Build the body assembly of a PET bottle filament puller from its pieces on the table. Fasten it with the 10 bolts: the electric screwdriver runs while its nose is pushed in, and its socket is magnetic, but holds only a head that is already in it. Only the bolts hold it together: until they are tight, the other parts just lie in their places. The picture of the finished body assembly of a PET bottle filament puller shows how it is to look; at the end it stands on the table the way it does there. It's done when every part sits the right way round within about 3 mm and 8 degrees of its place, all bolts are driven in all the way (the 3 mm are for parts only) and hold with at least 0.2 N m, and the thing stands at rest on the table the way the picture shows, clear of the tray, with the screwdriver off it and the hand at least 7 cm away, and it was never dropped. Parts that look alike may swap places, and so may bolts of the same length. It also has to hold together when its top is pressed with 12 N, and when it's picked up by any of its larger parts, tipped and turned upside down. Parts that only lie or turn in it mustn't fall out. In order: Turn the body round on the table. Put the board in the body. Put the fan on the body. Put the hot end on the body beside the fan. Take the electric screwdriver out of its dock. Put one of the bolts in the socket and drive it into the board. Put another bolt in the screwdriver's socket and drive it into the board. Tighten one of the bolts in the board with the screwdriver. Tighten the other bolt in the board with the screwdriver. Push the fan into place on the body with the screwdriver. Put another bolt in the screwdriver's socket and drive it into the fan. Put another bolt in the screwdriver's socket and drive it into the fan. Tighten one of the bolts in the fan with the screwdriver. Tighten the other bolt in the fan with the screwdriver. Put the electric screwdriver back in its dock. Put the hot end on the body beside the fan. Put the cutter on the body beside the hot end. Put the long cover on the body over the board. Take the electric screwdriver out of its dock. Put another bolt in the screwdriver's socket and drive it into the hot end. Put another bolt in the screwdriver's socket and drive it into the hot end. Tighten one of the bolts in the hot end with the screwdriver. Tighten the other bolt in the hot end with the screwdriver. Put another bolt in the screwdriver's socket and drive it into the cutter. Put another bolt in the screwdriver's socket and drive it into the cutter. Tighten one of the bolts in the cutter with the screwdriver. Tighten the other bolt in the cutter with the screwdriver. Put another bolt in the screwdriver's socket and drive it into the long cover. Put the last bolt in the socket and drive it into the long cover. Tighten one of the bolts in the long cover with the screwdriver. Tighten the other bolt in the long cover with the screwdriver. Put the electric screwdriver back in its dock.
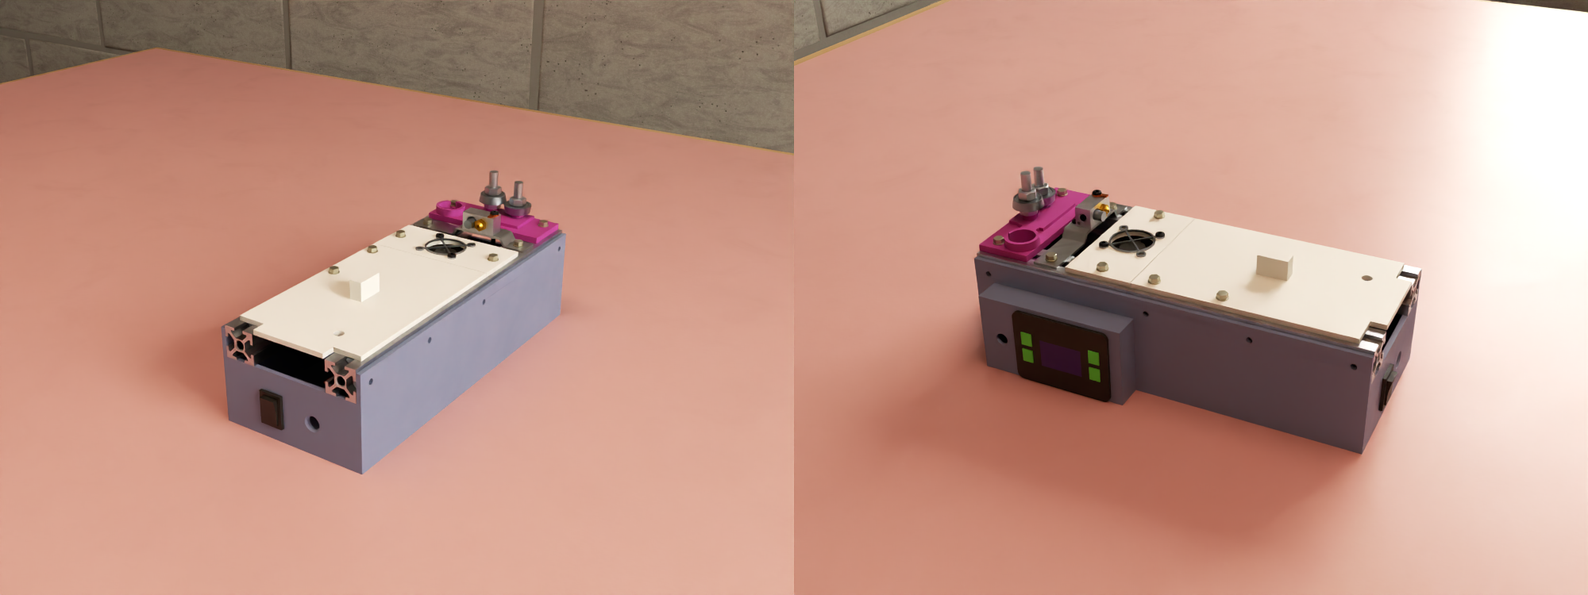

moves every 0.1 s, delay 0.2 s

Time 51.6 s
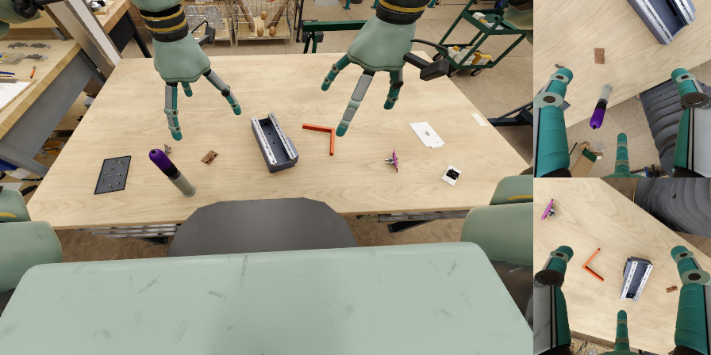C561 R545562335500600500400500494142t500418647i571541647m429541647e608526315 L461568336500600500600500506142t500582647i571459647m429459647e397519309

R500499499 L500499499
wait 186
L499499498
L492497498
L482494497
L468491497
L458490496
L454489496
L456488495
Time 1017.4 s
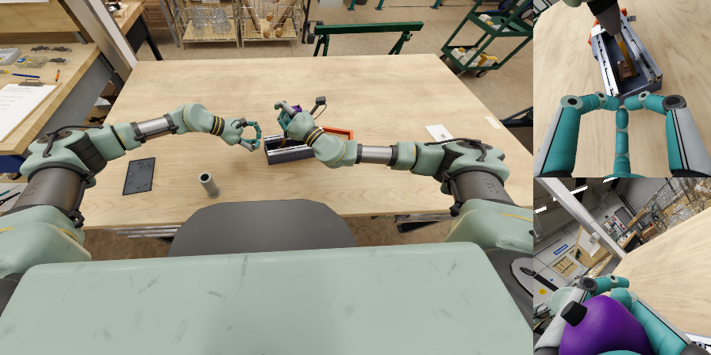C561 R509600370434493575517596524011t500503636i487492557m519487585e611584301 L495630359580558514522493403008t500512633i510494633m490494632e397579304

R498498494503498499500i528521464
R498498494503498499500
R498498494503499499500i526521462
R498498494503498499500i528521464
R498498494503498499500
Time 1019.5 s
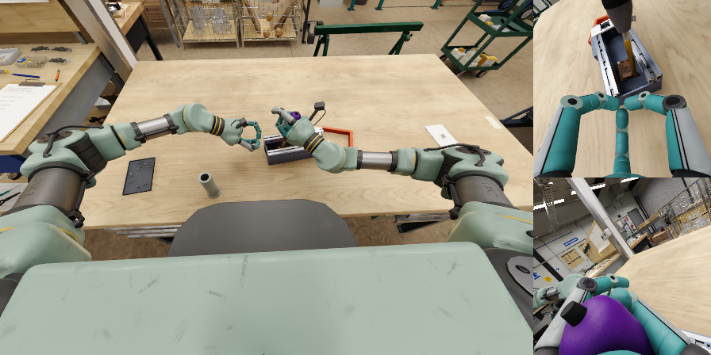C561 R507598363428485568518591539011t500502636i487492557m519487585e612586299 L495630359580558514522493403008t500512633i510494633m490494632e397579304

Ri528521464
hold
Ri526520462
Ri528521464
Rt500503499
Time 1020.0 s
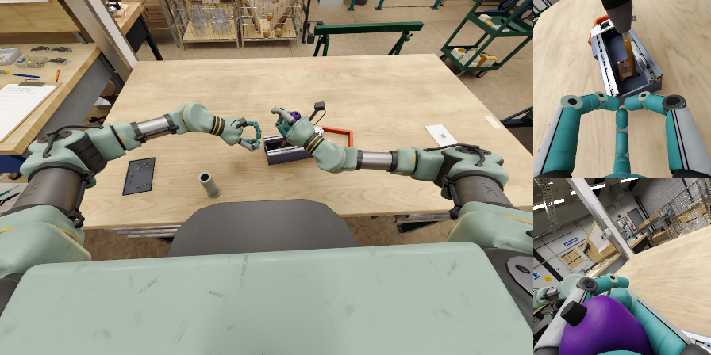C561 R507598363428485568518591539011t500502637i487492557m519487585e612586299 L495630359580558514522493403008t500512633i510494633m490494632e397579304

Ri526520462
Ri528521464
Rt500504498
Rt500503498i526520462
Ri528521464
hold
Ri526521462
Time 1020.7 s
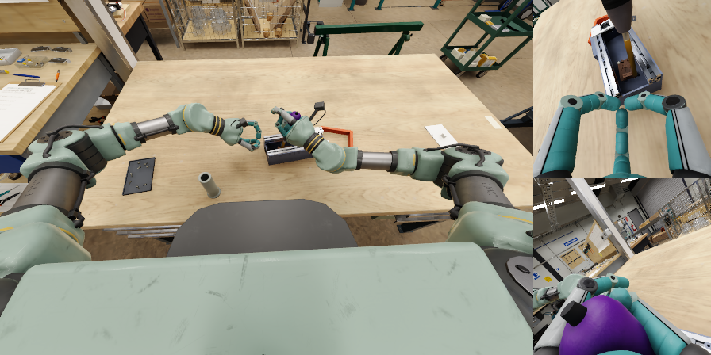C561 R507598363428485568518590539011t500502636i487492557m519487585e612587299 L495630359580558514522493403008t500512633i510494633m490494632e397579304

Ri528521464
hold
Ri526521462
Ri528521464
hold
Ri526520462
Ri528521464
hold
Ri526520462
Ri528521464
hold
Ri526520462
Ri528521464
hold
Ri526521462
Ri528521464
hold
Ri526521462
Ri528521464
hold
Ri526520462
Ri528521464
Rt500502499
Ri526520462
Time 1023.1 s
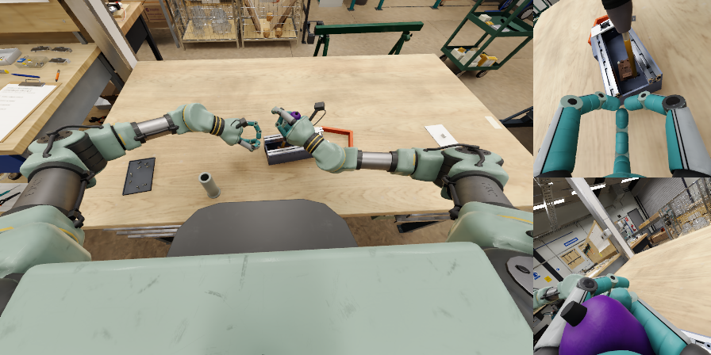C561 R507598363429485568518590539011t500502636i487492557m519487585e612587299 L495630359580558514522493403008t500512633i510494633m490494632e397579304

Ri528521464
hold
Ri526521462
Ri528521464
hold
Ri526520462
Ri528521464
hold
Ri526520462
Ri528521464
hold
Ri526520462
Rt500503499i528521464
hold
Ri526521462
Ri528521464
Rt500504498
Rt500503498i526520462
Ri528521464
hold
Ri526521462
Ri528521464
hold
Ri526521462
Ri528521464
hold
Rt500502499i526520462
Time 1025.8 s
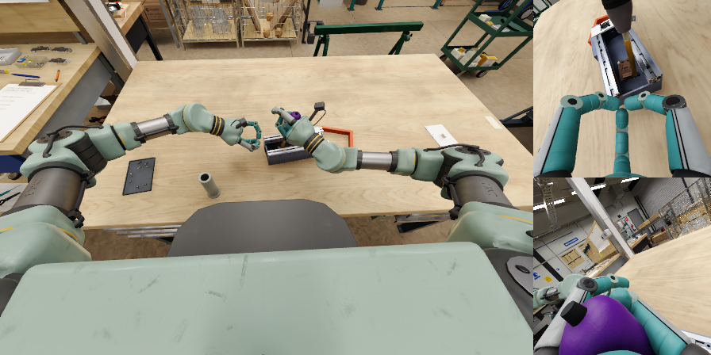C561 R507598363429485568518590539011t500503636i487492557m519487585e612587299 L495630359580558514522493403008t500512633i510494633m490494632e397579304

Ri528521464
hold
Ri526520462
Ri528521464
hold
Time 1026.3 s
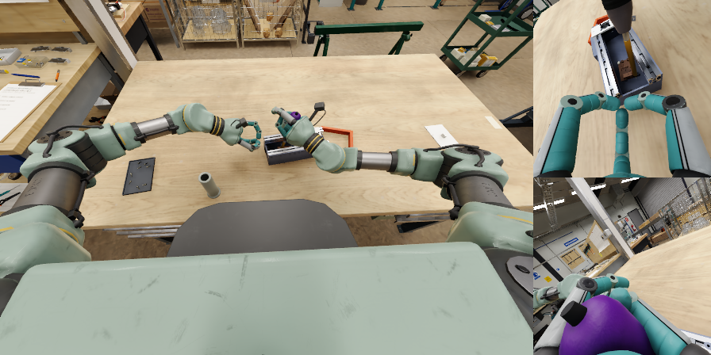C561 R507598363429485568518590539011t500502636i487492557m519487585e612587299 L495630359580558514522493403008t500512633i510494633m490494632e397579304

Ri526521462
R500497499i528521464
R500496499
Ri526521462
R500495499i528521464
R501495499
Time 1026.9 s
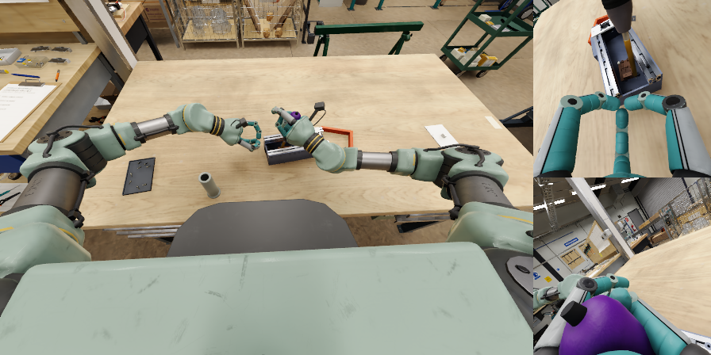C561 R507598363429485568518590539011t500502636i487492557m519487585e612587299 L495630359580558514522493403008t500512633i510494633m490494632e397579304

R500495499i526521462
R497496501499500498500i528521464
R494497503498501496500
R493498504497502495500i526521462
R493499504496502494500t500503499i528521464
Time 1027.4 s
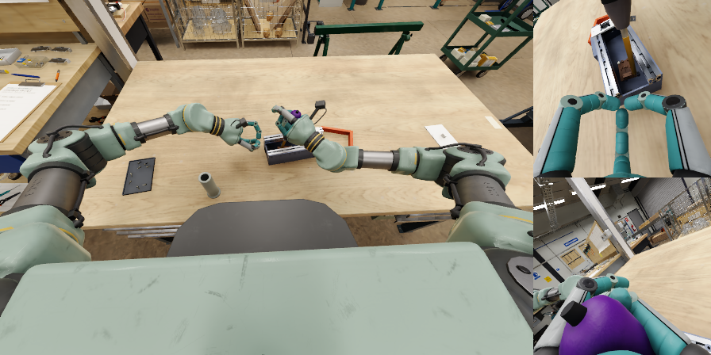C561 R507597363429485568518590539011t500502636i487492557m519487585e612586300 L495630359580559514522493403008t500512633i510494633m490494632e397579304

R493499503496502494500
R493499504496502494500i526520462
R493499504496502494500i528521464
R494500504497503494500
R493499503497502494500t500504498i526520462
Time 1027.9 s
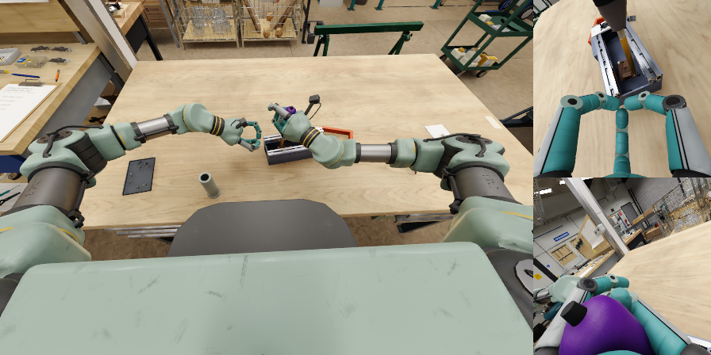C561 R504597366430494571526590534011t500502637i487492557m519487585e610582304 L495630359580558514522493403008t500512633i510494633m490494632e397579304

R494500502497502495500t500503498i528521464
hold
R499498500498501498500t500502499i526521462
Ri528521464
hold
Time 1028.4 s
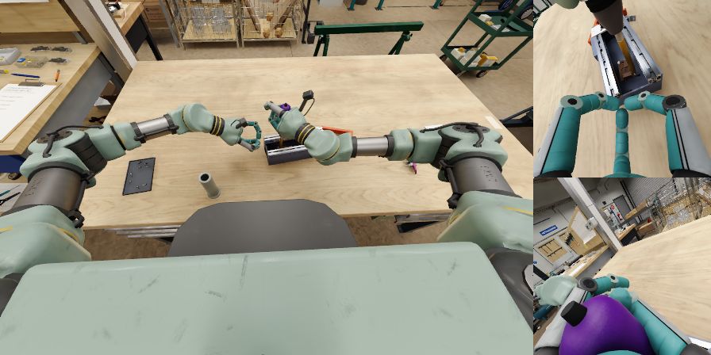C561 R501598368432502573533590529011t500503636i487492557m519487585e607578308 L495630359580558514522493403008t500512633i510494633m490494632e397579304

Ri526521462
Rt500503498i528521464
hold
Rt500502499i526521462
Rt500502499i528521464
hold
Ri526521462
Ri528521464
hold
Ri526521462
Ri528521464
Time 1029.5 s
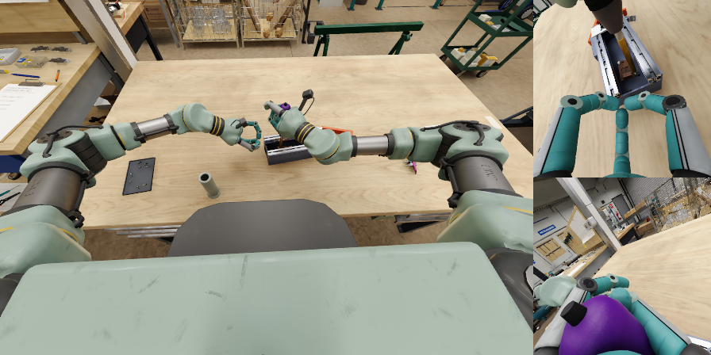C561 R501598368432503573534590528011t500502636i487492557m519487585e607577308 L495630359580558514522493403008t500512633i510494633m490494632e397579304

hold
Rt500503499i526521462
Ri528521464
hold
Ri526520462
Rt500504498i528521464
Rt500503498
Ri526520462
Ri528521464
Rt500502499
Ri526521462
Ri528521464
hold
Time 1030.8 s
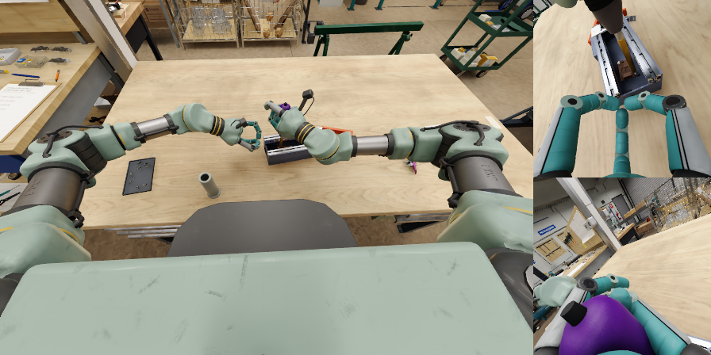C561 R501598368432503573534590528011t500502637i487492557m519487585e607577308 L495630359580558514522493403008t500512633i510494633m490494632e397579304

Ri526521462
Ri528521464
hold
Ri526521462
Ri528521464
hold
Ri526521462
Ri528521464
hold
Ri526521462
Ri528521464
hold
Ri526520462
Ri528521464
hold
Ri526520462
Ri528521464
hold
Ri526521462
Ri528521464
hold
Ri526521462
